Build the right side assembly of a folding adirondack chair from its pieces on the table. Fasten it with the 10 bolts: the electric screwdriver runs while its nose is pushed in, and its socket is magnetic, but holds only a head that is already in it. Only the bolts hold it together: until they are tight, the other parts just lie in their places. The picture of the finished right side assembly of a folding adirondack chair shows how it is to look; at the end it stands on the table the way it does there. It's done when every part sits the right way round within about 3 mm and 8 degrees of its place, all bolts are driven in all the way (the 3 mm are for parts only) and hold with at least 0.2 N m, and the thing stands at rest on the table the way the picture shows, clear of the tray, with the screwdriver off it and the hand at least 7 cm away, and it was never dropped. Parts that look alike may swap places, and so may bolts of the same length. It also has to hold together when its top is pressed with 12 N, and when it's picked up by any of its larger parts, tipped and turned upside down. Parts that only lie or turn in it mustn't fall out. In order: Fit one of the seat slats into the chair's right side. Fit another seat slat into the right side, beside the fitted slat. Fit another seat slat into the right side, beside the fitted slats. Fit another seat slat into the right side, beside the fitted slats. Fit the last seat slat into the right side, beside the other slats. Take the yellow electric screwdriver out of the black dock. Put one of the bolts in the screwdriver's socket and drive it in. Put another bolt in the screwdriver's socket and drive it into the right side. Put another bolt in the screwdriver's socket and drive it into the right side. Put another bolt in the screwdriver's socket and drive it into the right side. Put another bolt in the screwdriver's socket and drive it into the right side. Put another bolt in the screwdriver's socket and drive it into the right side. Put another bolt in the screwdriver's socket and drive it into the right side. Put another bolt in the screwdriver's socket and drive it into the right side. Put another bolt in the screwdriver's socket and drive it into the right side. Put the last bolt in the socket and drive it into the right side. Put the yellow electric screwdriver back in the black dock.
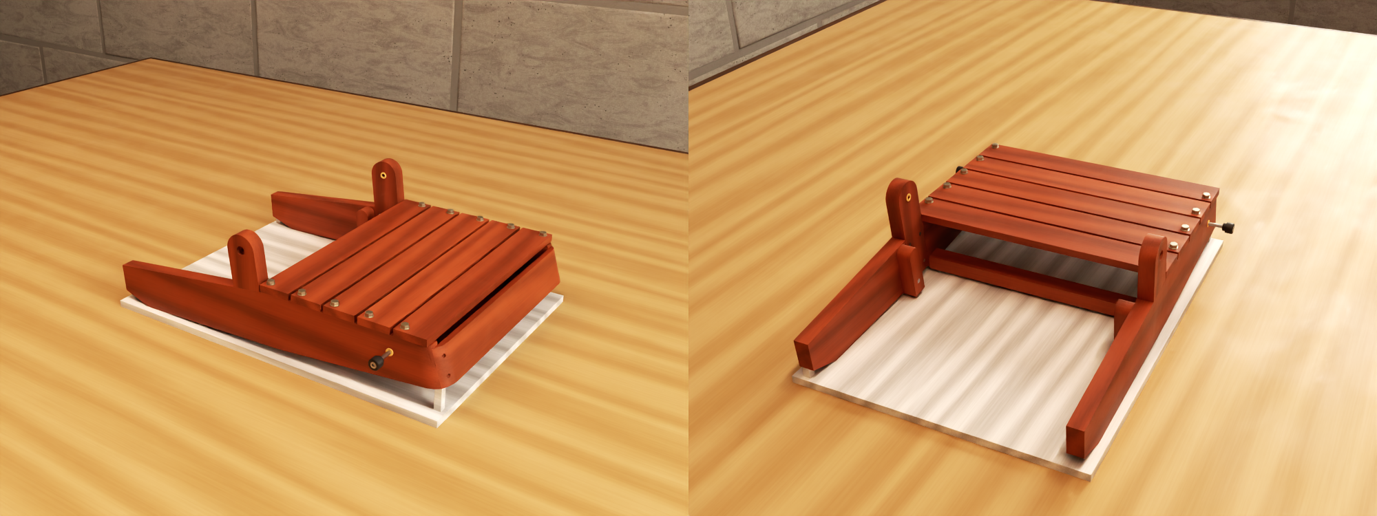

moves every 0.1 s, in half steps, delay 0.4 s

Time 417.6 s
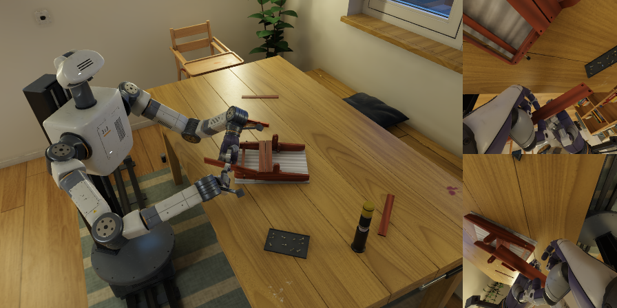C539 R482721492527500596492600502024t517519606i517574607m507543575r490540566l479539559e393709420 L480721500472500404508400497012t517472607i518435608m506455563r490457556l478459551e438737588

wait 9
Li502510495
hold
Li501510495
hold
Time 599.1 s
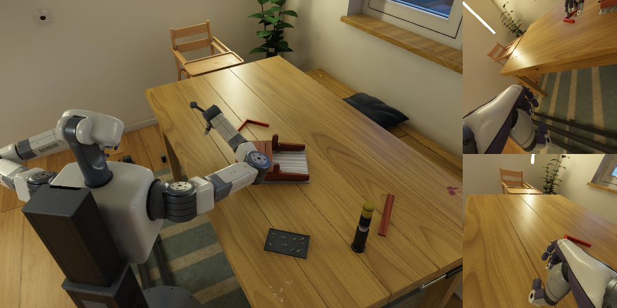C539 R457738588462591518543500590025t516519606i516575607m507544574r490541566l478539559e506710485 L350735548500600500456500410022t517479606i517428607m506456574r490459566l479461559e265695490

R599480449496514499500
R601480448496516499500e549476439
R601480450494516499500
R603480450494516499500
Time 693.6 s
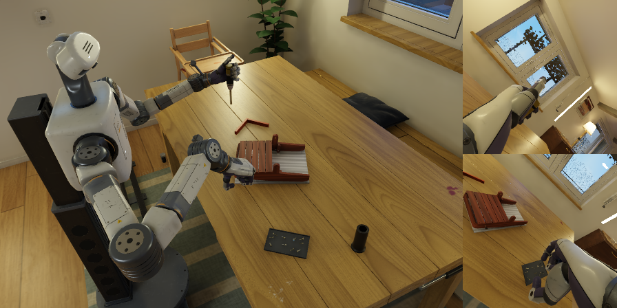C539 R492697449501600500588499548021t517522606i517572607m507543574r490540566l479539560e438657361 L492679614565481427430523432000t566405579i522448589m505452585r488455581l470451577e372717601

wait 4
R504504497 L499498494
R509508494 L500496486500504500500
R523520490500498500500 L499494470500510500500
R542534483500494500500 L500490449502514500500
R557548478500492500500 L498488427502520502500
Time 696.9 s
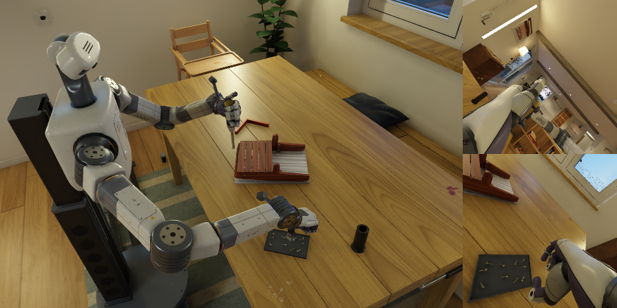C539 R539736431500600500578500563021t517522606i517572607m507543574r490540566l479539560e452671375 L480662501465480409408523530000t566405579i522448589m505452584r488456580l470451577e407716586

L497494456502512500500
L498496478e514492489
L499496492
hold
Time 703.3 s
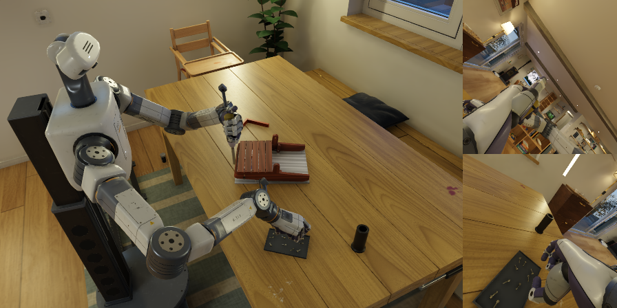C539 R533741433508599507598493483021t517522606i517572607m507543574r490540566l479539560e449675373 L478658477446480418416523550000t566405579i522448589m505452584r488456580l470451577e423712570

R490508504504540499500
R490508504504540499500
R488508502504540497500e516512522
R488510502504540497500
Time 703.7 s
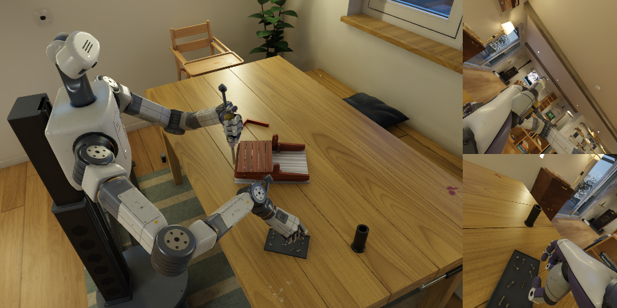C539 R531743434511599509589494455021t517522606i517572607m507543574r490540566l479539560e451678376 L478658477446480418416523550000t566405579i522448589m505452584r488456580l470451577e423712570

R488508502506540499500
R489508504506542499500
R489508504504540499500
R489508506504540499500
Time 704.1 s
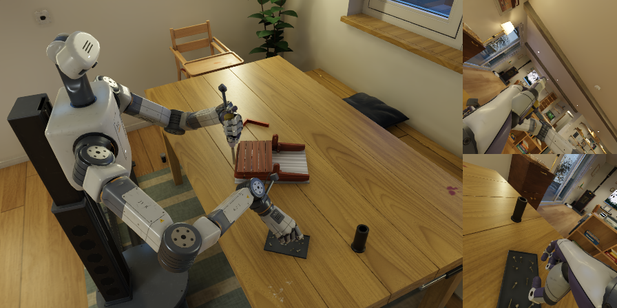C539 R529744434515599508574495432021t517522606i517572607m507543574r490540566l479539560e454681381 L478658477446480418416523550000t566405579i522448589m505452584r488456580l470451577e423712570

R491506506504538499500
R490506504504534499500
R494504501502526500500e509506519
R496504501502518500500
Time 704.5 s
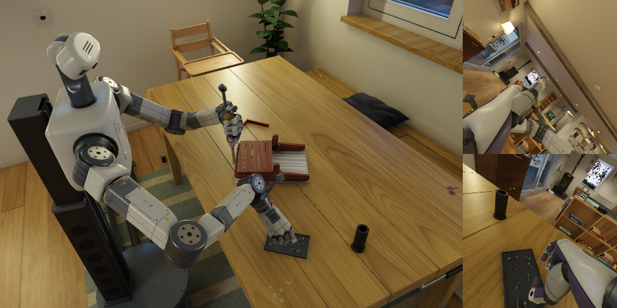C539 R527746435518598507552497414021t517522606i517572607m507543574r490540566l479539560e457685386 L478658477446480418416523550000t566405579i522448589m505452584r488456580l470451577e423712570

hold
R498500502500504500500
hold
hold
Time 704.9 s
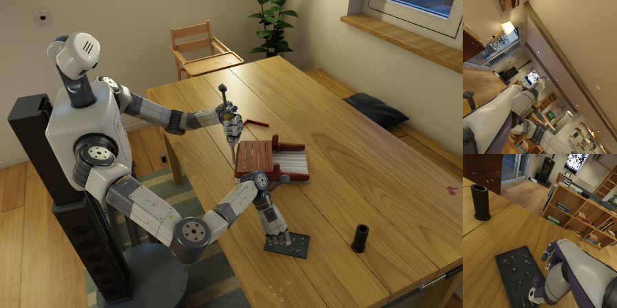C539 R526747435520598506532499405021t517522606i517572607m507543574r490540566l479539560e459688391 L478658477446480418416523550000t566405579i522448589m505452584r488456580l470451577e423712570

hold
hold
hold
hold
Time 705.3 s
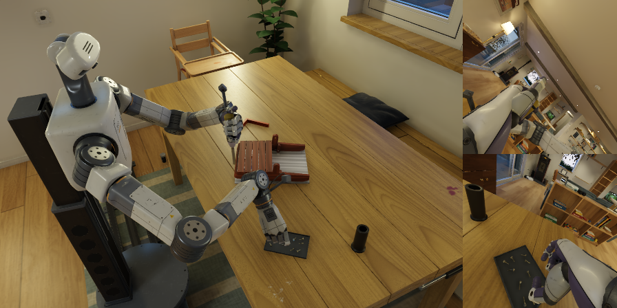C539 R526747436520598505529499404021t517522606i517572607m507543574r490540566l479539560e459688392 L478658477446480418416523550000t566405579i522448589m505453584r488456580l470451577e423712570

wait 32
R500502500t500505500i500495500
R500510500
R502520500i500495500
R506536501i500495500
R511548502t500501500i500495500
R511548502t500502500
R508540501t500503500i500498500
R502528502i500500501
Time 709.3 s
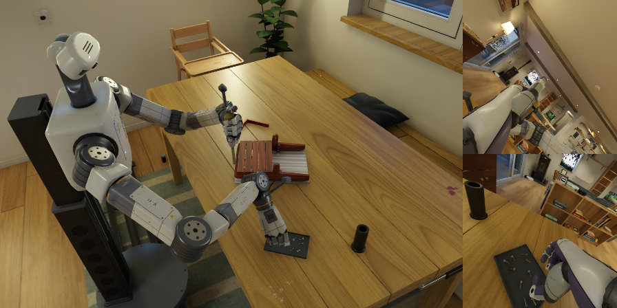C539 R526750436520598505529499404014t517526606i517567607m507543574r490540566l479539560e459689392 L478658477446480418416523550000t566405579i522448589m505453584r488456580l470451577e423712570

R498522500t500501499i500497499l500500499
R498514500t501504498i501494498m500500497r500500497l500500498
R500510500t501506498i501493497l501500497
R500508500t500501501i499502501m499501501r500500501l500500501e502496502
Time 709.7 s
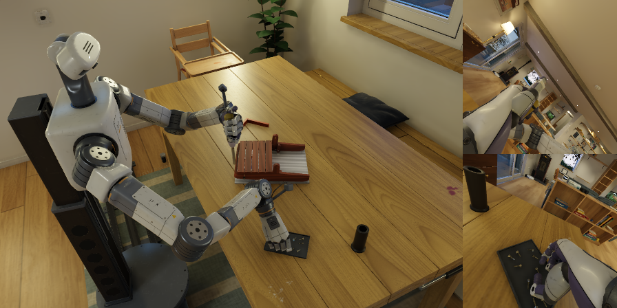C539 R528759436520598505529499404009t517529607i518563608m507543574r490540566l479539560e459692396 L478658477446480418416523550000t566405579i522448589m505453584r488456580l470451577e423712570

R500506500t500498501m499500502r500500502
R500506498t500496503i499505502m500500502l500500502
R498508500t500496502i500504501m500500501r500500501
Rt500496503
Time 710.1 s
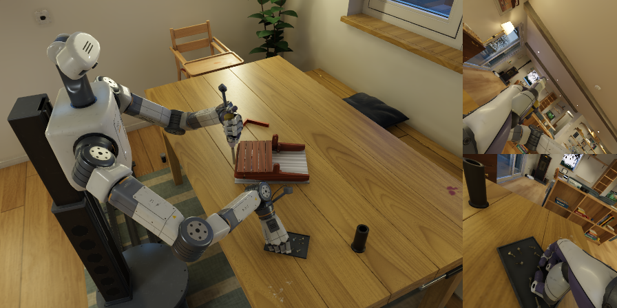C539 R528761436520598505529499404001t518534604i519557606m507543571r490540563l479539557e459694397 L478658477446480418416523550000t566405579i522448589m505453584r488456580l470451577e423712570

Ri499504502
Rt499495503
hold
Rt499495503
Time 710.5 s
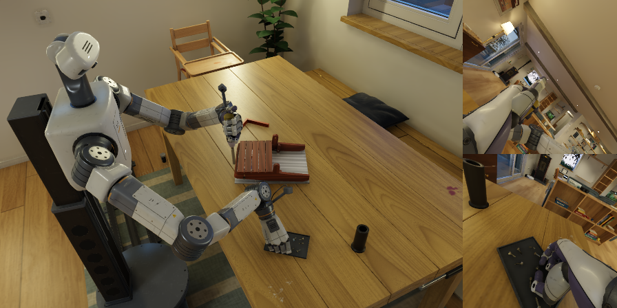C539 R528761436520598505529499404004t518533605i518562607m506543574r490540566l479539560e459693397 L478658477446480418416523550000t566405579i522448589m505453584r488456580l470451577e423712570

R498510500
hold
R498508500t499495503
Rt500501502i500496501
Rt500502501
R498508500t500503500i501495500
Rt500503500i501496500
Rt500503500i501495500
Ri501495500
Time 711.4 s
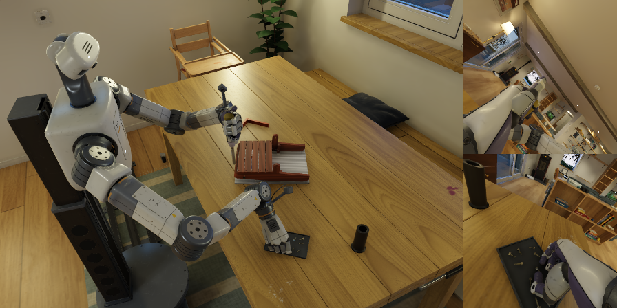C539 R528761436520598505529499404007t518531606i518563608m506543574r490540566l479539560e459693397 L478658477446480418416523550000t566405579i522448589m505453584r488456580l470451577e423712570

Rt500497500i500495500
Rt500498500i499500500
Rt500501500i500498499m500500499r500500499l500500499
Rt500505499i500497498m500500497r500500497l500500498 L500500500
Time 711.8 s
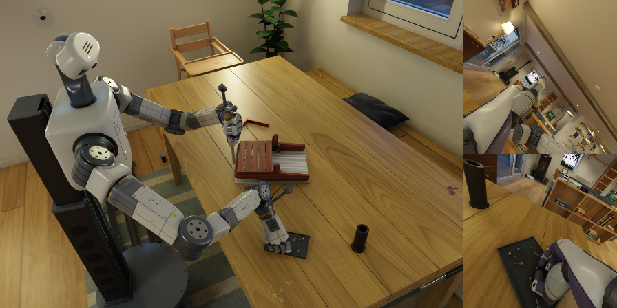C539 R528761436520598505529499404000t518535606i519557608m506543574r490540566l479539560e459693397 L478658477446480418416523550000t566405579i522448589m505453584r488456580l470451577e423712570

Rt500506498i501495497l501500497
Ri501496498m500500497r500500497
Rt500504499i501496499m500500497r500500497l501500497
Rm500500497
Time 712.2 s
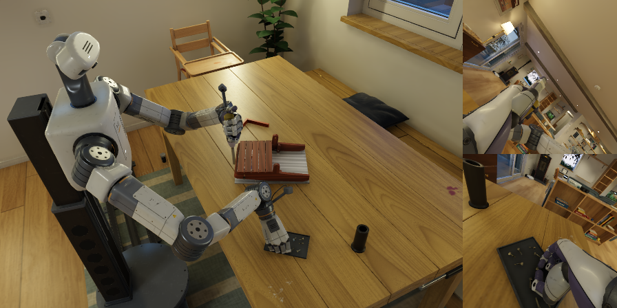C539 R528761436520598505529499404000t518535605i519553607m506543574r490540566l479539559e459693397 L478658477446480418416523550000t566405579i522448589m505453584r488456580l470451577e423712570

Rm500500497r500500497l500500498
R500504500i500496498m500500497r500501497l500500498
R500502500m500500497l500500498
R500500500m500500497r500501497l500501498
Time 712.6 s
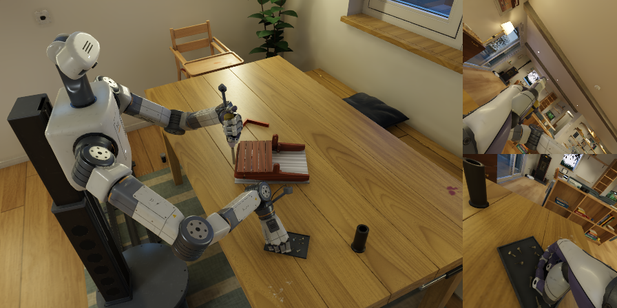C539 R528761436520598505529499404000t518538604i520551606m506543570r490540562l480539556e459693397 L478658477446480418416523550000t566405579i522448589m505453584r488456580l470451577e423712570

R498496500m500500497r500501498
R500488500m500501498
R500476500t500505498i501495497r500501499l500501499
R500470500m500501499r500501499
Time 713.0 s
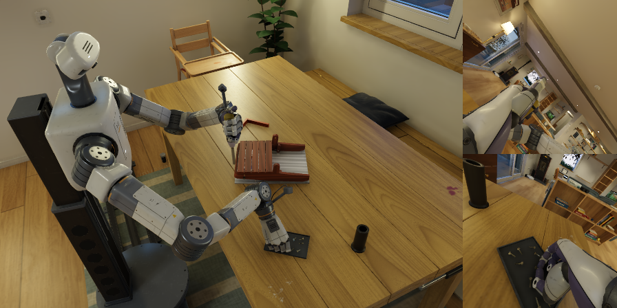C539 R528761436520598505529499404000t518538605i519551607m506544566r490540559l479539553e459693397 L478658477446480418416523550000t566405579i522448589m505453584r488456580l470451577e423712570

R500468500l500501499
R500470500t501505498r500501499
R500476500l500501500
R498486500i501494497
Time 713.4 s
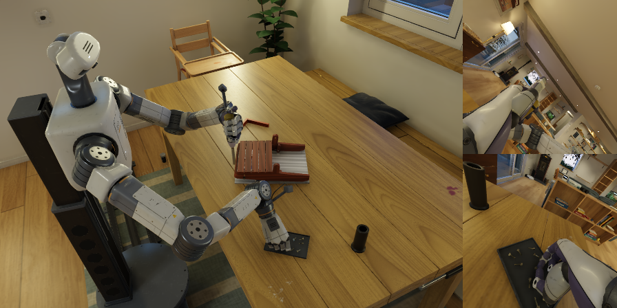C539 R528759436520598505529499404000t518538605i519551607m506544563r490541557l479540552e459692396 L478658477446480418416523550000t566405579i522448589m505453584r488456580l470451577e423712570

hold
hold
hold
hold
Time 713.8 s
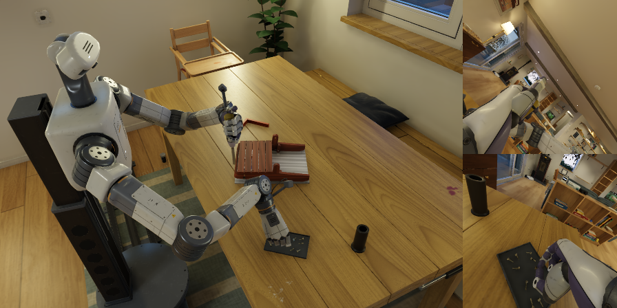C539 R528753436520598505529499404000t518538605i519551607m506545563r490542556l479541551e459690395 L478658477446480418416523550000t566405579i522448589m505453584r488456580l470451577e423712570

hold
R500500500
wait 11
Ri501494496
hold
hold
hold
hold
hold
hold
hold
hold
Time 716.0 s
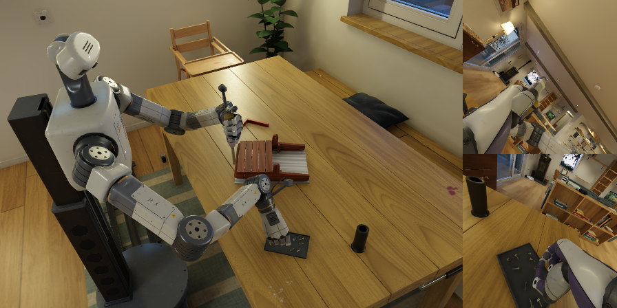C539 R528753436520598505529499404000t518538606i519551608m506545563r490543556l478542551e459690395 L478658477446480418416523550000t566405579i522448589m505453584r488456580l470451577e423712570

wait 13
Rt501507497i502493494
R498496502502498500500t502511494i503489491m500500501
R495492507504492499500t502513493i503488490
R488486512506484499500i503487490
R481482517510478500500
R477476522514472500500m500500499
R474472527514466500500e480478457
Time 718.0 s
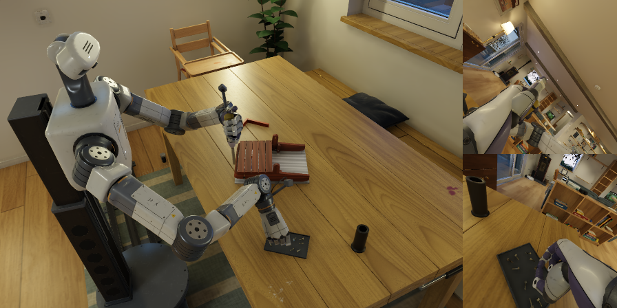C539 R528753436520598506530500404000t518538606i519551607m506545563r490543556l478542551e459690394 L478658477446480418416523550000t566405579i522448589m505453584r488456580l470451577e423712570

R472470529516462497500
R470468529516462499500
R470470527516464499500
R470468529516464499500
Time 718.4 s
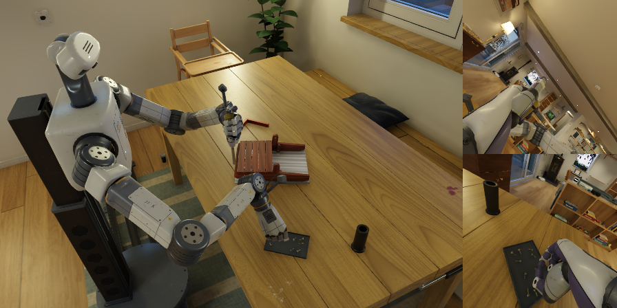C539 R524749440519597515543505410000t518539606i519551608m506545563r490543556l478542551e457688389 L478658477446480418416523550000t566405579i522448589m505453584r488456580l470451577e423712570

R472470529516462499500
R473470531516462499500
R474470529516462499500
R474470529518464499500
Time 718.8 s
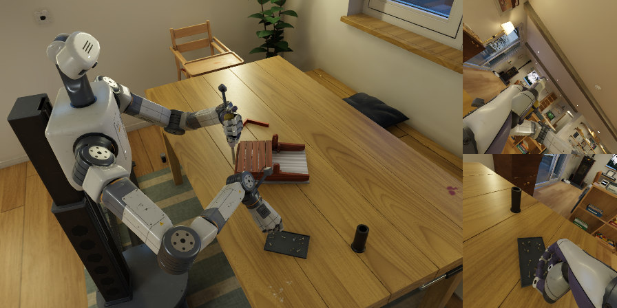C539 R518743446514595529564514425000t518539606i519551607m506545562r490543556l478542551e453684381 L478658477446480418416523550000t566405579i522448589m505453584r488456580l470451577e423712570

R472470529518462499500e481474473
R472470529516462499500
R472468529516462499500
R472470529516464499500
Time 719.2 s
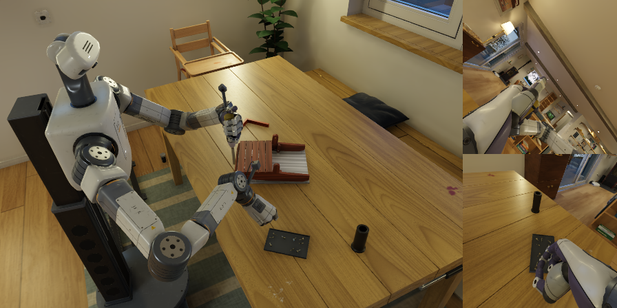C539 R513737453506591541581520445000t518539606i519551607m506545562r490543556l478542551e448681374 L478658477446480418416523550000t566405579i522448589m505453584r488456580l470451577e423712570

R472472529516464499500
R472472529516462499500
R473472531518462499500
R473470531518462499500
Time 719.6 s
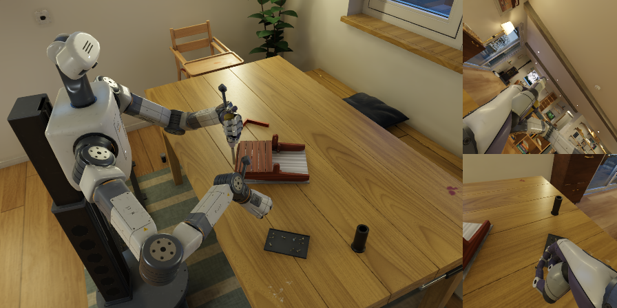C539 R507731459494586551592524470000t518539606i519551607m506545562r490543556l478542551e445677369 L478658477446480418416523550000t566405579i522448589m505453584r488456580l470451577e423712570

R472470529516464499500
R472470529516464497500
R473472531516462499500
R475474531516464499500
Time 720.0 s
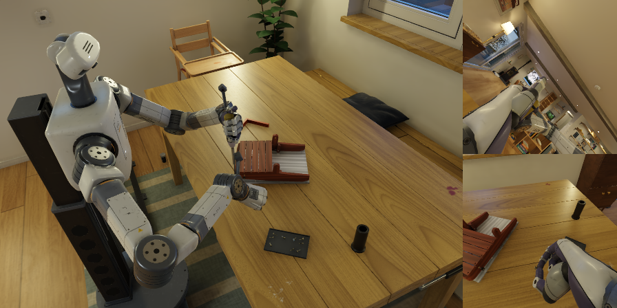C539 R501725465480580557597525498000t518539606i519551607m506545562r490543556l478542551e442674367 L478658477446480418416523550000t566405579i522448589m505453584r488456580l470451577e423712570

R480476528514468500500
R484480523512474498500
R487486516508480499500
R490492510506488499500
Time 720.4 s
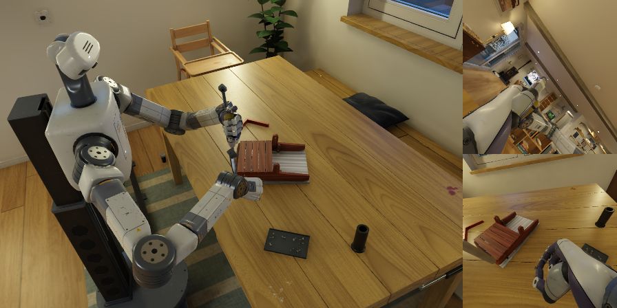C539 R495719471467574559594523525000t518539606i519551607m506545562r490543556l478542551e442674367 L478658477446480418416523550000t566405579i522448589m505453584r488456580l470451577e423712570

R495496505
hold
hold
hold
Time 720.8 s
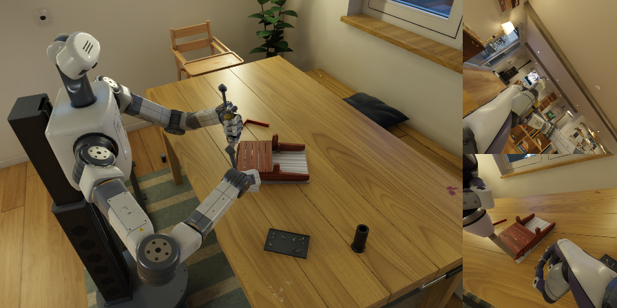C539 R491715476456569557588519543000t518539606i519551607m506545562r490543556l478542551e444675368 L478658477446480418416523550000t566405579i522448589m505453584r488456580l470451577e423712570

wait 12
R500500500500498502500
R500500502501498506500
R501500504504496511500
R501502506507494517500
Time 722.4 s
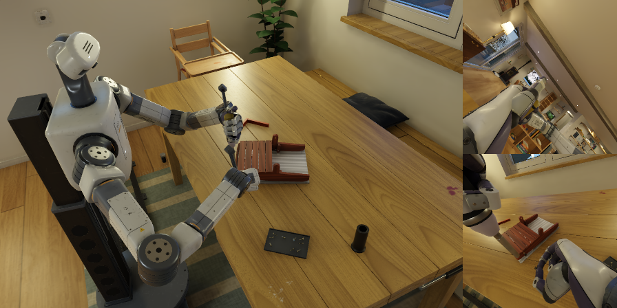C539 R490714476455569557587519546000t518539606i519551607m506545562r490543556l478542551e444675369 L478658477446480418416523550000t566405579i522448589m505453584r488456580l470451577e423712570

R503504508508490523500
R504506510509488529500e523516527
R504506511512486533500
R502506514514486534500
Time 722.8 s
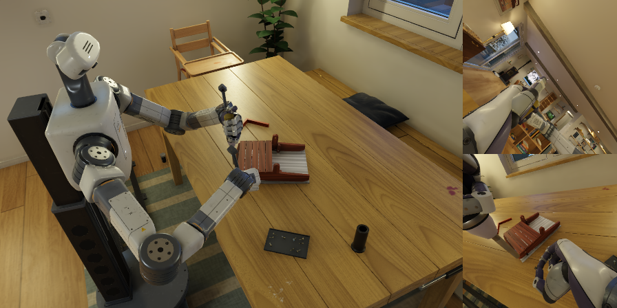C539 R490714477450565557585523548000t518539606i519551607m506545562r490543556l478542551e445676369 L478658477446480418416523550000t566405579i522448589m505453584r488456580l470451577e423712570

R500506514514486534500
R502506514512486536500
R502504514512486534500
R502506514514486534500
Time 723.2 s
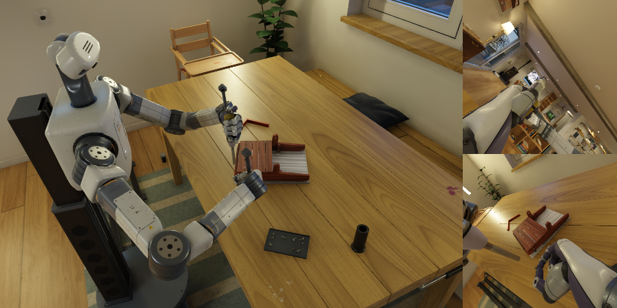C539 R491714479434549557575535556000t518539606i519551607m506545562r490543556l478542551e449679374 L478658477446480418416523550000t566405579i522448589m505453584r488456580l470451577e423712570

R500506512514486534500
R500506512512486536500
R500506514512486534500
R498506514512486534500t502513494
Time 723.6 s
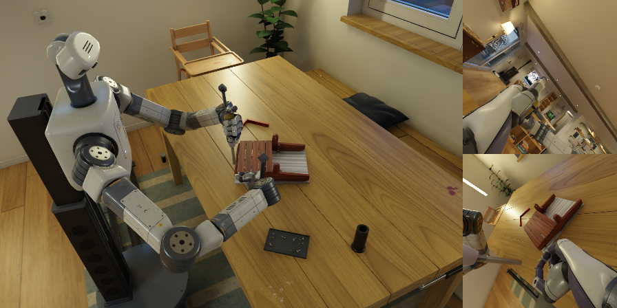C539 R490715481419527553559546567000t518539606i519551607m506545562r490543556l478542551e453685382 L478658477446480418416523550000t566405579i522448589m505453584r488456580l470451577e423712570

R498506514514486534500
R498506514514486534500e518522556
R494506515512486533500i503486489
R490500514509486531500e504528548
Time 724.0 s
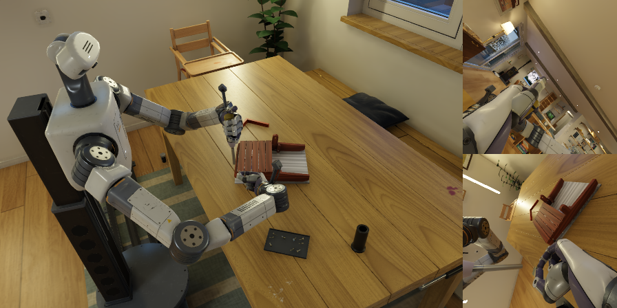C539 R490715484411501546540551576000t518539606i519551607m506545562r490543556l478542551e457691392 L478658477446480418416523550000t566405579i522448589m505453584r488456580l470451577e423712570

R484496513508490525500
R480490512507492517500
R481488509504496510500
R489492506
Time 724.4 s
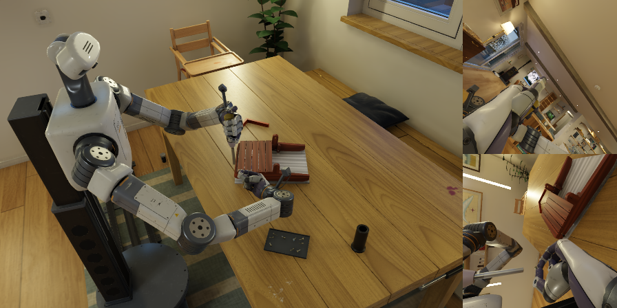C539 R490715486410477537520552583000t518539606i519551608m506545562r490543556l478542551e460696403 L478658477446480418416523550000t566405579i522448589m505453584r488456580l470451577e423712570

R496496503500500502500 Lr500501496
hold
hold
Li500502496m500501495l501501499
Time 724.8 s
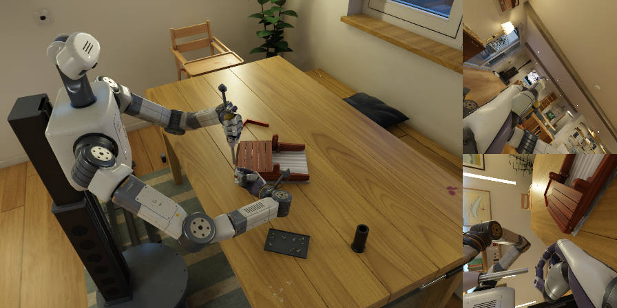C539 R486713488411466531511550586000t518539606i519551608m506545562r490543556l478542551e459700407 L478658477446480418416523550000t566405579i522448589m505453584r488456580l470451577e423712570

hold
hold
Ll500501499
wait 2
Lm500501495
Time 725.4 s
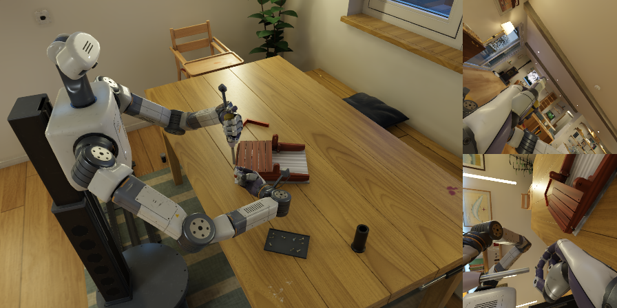C539 R486713488412465531511550586000t518539606i519551608m506545562r490543556l478542551e459700407 L478658477446480418416523550000t566405579i522449588m505453584r488456580l471452577e423712570

Ll500501498
hold
hold
hold
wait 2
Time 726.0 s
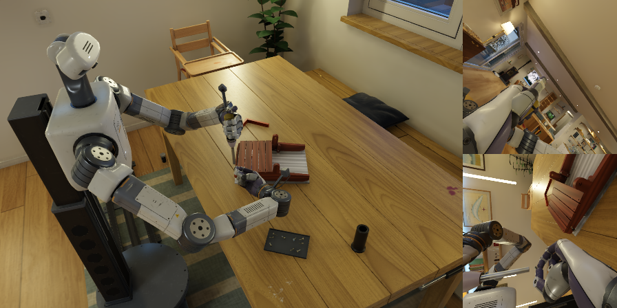C539 R486713488412465531511550586000t518539606i519551608m506545562r490543556l478542551e459700407 L478658477446480418416523550000t566405579i522449588m505454584r489457580l471452576e423712570

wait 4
R496496501
R494490503498498500500
R496486503
R500488502
R500492500
R500494500
R500494498
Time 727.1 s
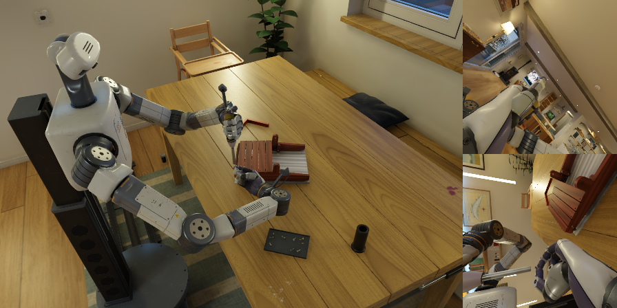C539 R485711489411465531510551586000t518539606i519551608m506545562r490543556l478542551e459700406 L478658477446480418416523550000t566405579i522449588m505454584r489457580l471453576e423712570

R500494498
hold
hold
hold
